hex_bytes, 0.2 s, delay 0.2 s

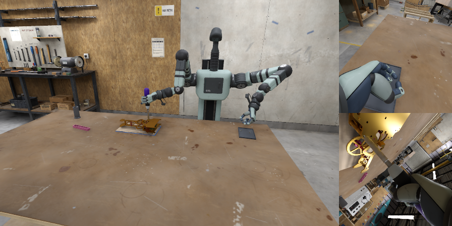R -198 341 1193, -95 13 29, -28 9 -96, 0, tips 30 53 86, 17 30 59, 5 30 58, -8 27 54. L 457 455 1079, -78 62 4, -26 -38 89, 3, tips 14 -29 91, 15 -51 92, 5 -37 62, -8 -34 55. Base. Camera 526, 0 34 94, 100 0 0

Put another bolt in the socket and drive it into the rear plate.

8068007FF800800800FFF800800800800800800800800800800800800800800800800800800F7A800800800800800800800800800800800800800800800
